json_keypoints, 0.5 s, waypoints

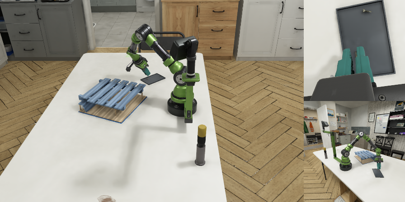R 234 -365 50, -38 -35 -86, -68 74 0, 10. Camera 27 1501 971, 8 -85 -52, -100 -8 -3
{"arm": {"points": [279.2, -323.5, 153.1, 243.7, -376.4, 50.3, 223.4, -354.3, 50.3]}}

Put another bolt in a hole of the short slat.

{"arm": {"points": [300.4, -303.6, 101.3, 245.0, -375.5, 21.3, 224.6, -353.5, 21.4]}}
